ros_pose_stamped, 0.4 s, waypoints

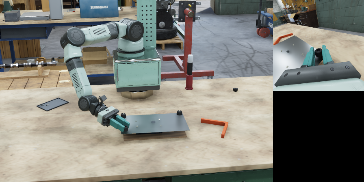R 541 -112 68, 66 71 -26, 73 -68 0, 27. Camera 2013 -197 838, -92 9 -38, 10 99 -2
pose: {position: {x: 0.5411, y: -0.1123, z: 0.0684}, orientation: {x: -0.729, y: -0.316, z: -0.556, w: 0.244}}
gripper: {position: 0.0268}

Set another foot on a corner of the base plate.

pose: {position: {x: 0.5412, y: -0.1142, z: 0.0646}, orientation: {x: -0.694, y: -0.300, z: -0.600, w: 0.261}}
gripper: {position: 0.0228}
